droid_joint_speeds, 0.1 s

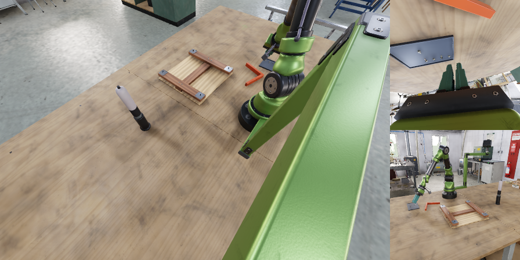R joints 36 21 -37 134 130 16 -119, 143 -399 73, 20 -58 -79, 98 16 13, 10. Camera 19 449 527, 29 -37 -88, -79 -61 0

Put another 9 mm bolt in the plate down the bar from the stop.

[-0.31, 0.40, -0.57, -0.04, 0.40, 0.29, -0.53, 0.89]
